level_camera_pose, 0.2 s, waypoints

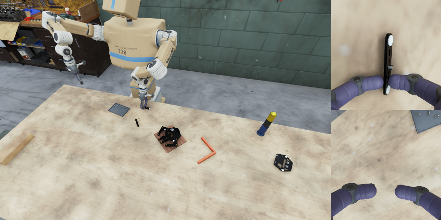R -619 663 898, 0 100 0, 61 0 -79, 21, tips 0 -19 130, 0 19 131. L -207 912 873, -5 98 -20, -26 -20 -94, 5, tips 0 11 129, 0 -11 129. Base. Camera 916, -3 73 68, 100 5 0
R345666475500600500561500421021t500500500i500500500 L448728468495598480474480406005t500500500i500500500 B500500500

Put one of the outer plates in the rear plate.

R345666475500600501561501421022i500501500 L449727469495598480474480406020t500507501i500493501
